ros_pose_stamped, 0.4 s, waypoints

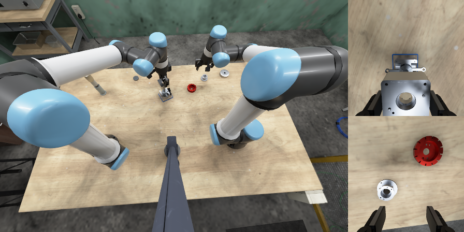R 541 -248 136, 11 7 -99, 8 99 8, 60. L 417 31 176, 0 -1 -100, 92 40 0, 62. Camera -103 -4 839, 38 -2 -92, -6 -100 0
right_pose: {position: {x: 0.5406, y: -0.2480, z: 0.1358}, orientation: {x: 0.042, y: 0.997, z: 0.037, w: 0.054}}
right_gripper: {position: 0.0598}
left_pose: {position: {x: 0.4170, y: 0.0315, z: 0.1764}, orientation: {x: 0.546, y: 0.837, z: -0.001, w: 0.004}}
left_gripper: {position: 0.0624}

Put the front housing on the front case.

right_pose: {position: {x: 0.5575, y: -0.2884, z: 0.0983}, orientation: {x: 0.096, y: 0.995, z: 0.005, w: 0.000}}
left_pose: {position: {x: 0.4169, y: 0.0316, z: 0.1768}, orientation: {x: 0.545, y: 0.839, z: -0.005, w: 0.002}}
left_gripper: {position: 0.0534}
